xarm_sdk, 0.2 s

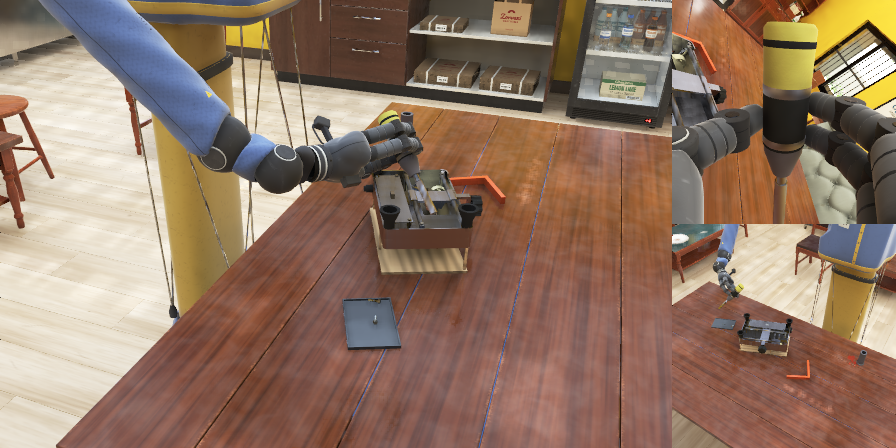R 607 -501 307, 52 84 -13, 62 -27 74, 31, tips 0 -26 176, 15 27 178, -15 27 178. Base. Camera 874 -1565 757, -30 82 -48, 94 35 1
arm.set_servo_cartesian([607.0, -501.3, 306.9, 99.8, -41.7, 141.8])
arm.set_gripper_position(172)
arm.move_thumb(0.0, -26.3, 176.4)
arm.move_index(15.2, 26.8, 177.8)
arm.move_middle(-15.2, 27.0, 178.0)
base.move(0.0, 0.0, 0.0)

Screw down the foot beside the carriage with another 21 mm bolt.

arm.set_servo_cartesian([611.9, -509.0, 304.0, 98.9, -34.1, 147.3])
arm.set_gripper_position(88)
arm.move_thumb(0.0, -5.1, 168.3)
arm.move_index(15.2, 10.4, 172.8)
arm.move_middle(-15.2, 9.5, 172.3)
